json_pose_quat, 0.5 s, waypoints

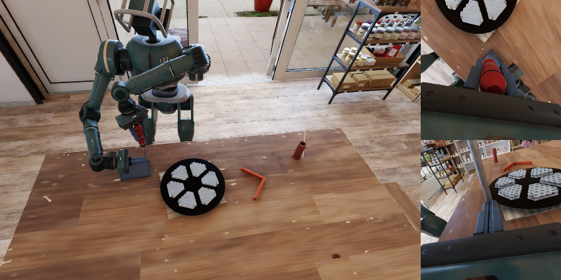R 472 -12 98, -23 96 -13, 97 23 0, 1. L 472 1 272, 18 20 -96, 75 -66 0, 30. Base. Camera 1100 282 983, -66 1 -75, -2 100 4
{"right": {"position": [0.472, -0.012, 0.098], "rotation": [0.517, -0.466, -0.591, -0.407], "gripper": 0.001}, "left": {"position": [0.472, 0.001, 0.272], "rotation": [0.055, -0.902, -0.409, -0.122], "gripper": 0.030}, "base": [0.000, 0.000, 0.000]}

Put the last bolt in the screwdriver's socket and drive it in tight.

{"right": {"position": [0.472, -0.012, 0.099], "rotation": [0.519, -0.465, -0.589, -0.408], "gripper": 0.014}, "left": {"position": [0.472, 0.001, 0.271], "rotation": [0.055, -0.904, -0.407, -0.121], "gripper": 0.000}}
